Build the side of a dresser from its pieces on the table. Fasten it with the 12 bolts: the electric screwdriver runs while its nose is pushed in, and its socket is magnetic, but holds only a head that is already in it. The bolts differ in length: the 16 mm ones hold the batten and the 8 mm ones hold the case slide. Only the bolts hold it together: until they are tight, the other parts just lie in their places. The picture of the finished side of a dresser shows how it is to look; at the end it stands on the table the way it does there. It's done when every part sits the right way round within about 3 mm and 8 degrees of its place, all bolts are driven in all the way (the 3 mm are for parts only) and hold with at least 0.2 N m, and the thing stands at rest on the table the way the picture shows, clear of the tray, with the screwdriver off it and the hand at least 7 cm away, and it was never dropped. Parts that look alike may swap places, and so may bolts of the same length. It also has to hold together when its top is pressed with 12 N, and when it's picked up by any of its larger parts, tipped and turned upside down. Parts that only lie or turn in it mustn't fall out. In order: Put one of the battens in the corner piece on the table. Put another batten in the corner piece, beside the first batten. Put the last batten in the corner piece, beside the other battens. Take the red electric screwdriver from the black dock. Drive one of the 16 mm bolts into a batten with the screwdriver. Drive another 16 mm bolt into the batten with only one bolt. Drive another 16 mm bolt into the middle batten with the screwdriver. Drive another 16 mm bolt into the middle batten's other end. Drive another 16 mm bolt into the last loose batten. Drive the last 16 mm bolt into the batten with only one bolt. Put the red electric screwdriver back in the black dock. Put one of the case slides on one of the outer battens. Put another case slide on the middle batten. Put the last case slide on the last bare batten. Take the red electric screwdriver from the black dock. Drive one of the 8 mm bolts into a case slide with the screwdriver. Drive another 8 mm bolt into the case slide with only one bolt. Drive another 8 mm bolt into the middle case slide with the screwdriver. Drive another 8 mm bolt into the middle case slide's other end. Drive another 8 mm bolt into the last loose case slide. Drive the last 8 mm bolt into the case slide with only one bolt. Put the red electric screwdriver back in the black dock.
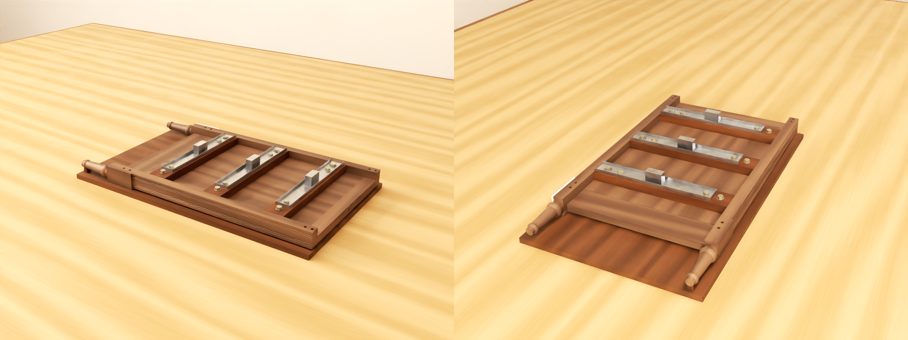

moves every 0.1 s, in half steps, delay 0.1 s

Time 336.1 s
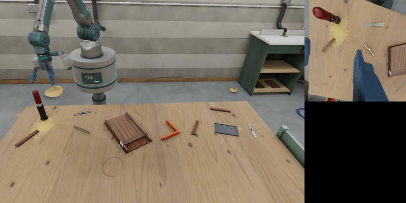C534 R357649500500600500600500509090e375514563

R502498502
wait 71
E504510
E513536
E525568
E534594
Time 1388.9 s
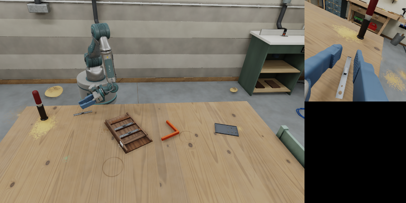C534 R377706532415535462459499591032e414596588

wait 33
R497504501502500501490
R494522499505500504500
R491534496505502507500
R492536494505502507500
R494530494506500506500
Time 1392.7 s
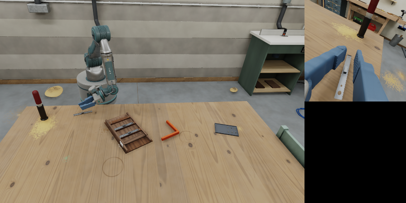C534 R377711532413534463459496591022e416600584

R493524496505500503500
R495518497503500502500
R496512499
R497510500502500501500
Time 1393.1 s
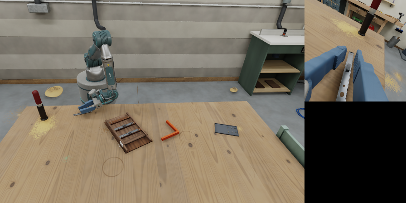C534 R376717530412532465460491591022e418606579

R499510502
R499510502
R499506502
R499504502
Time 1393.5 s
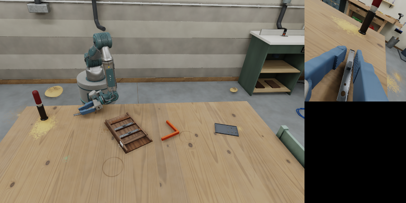C534 R376719530412532465460490591022e419608577

hold
hold
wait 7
R499500502
R499502502
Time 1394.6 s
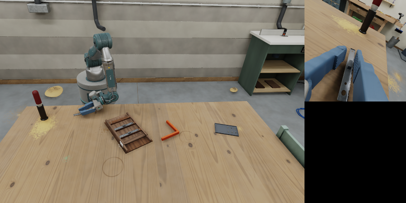C534 R376720530412532465460490591022e419609577

R499502502
R499502502
hold
R497502500
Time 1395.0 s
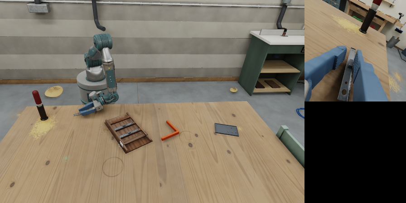C534 R376721530412532465460490591022e419609577

R498502499
hold
R499498502
hold
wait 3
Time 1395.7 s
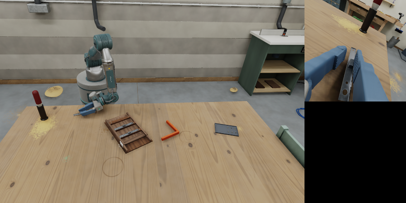C534 R376721530412532465460490591022e419610576

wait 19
R499498502500500500492
hold
R500496500
hold
hold
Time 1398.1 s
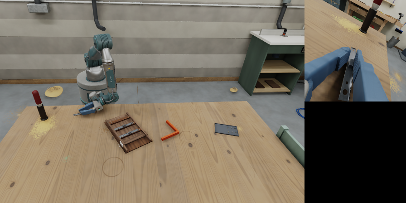C534 R376721530412532465460490591014e419610576

R497498500500500500494
hold
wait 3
R499496502
R499492502
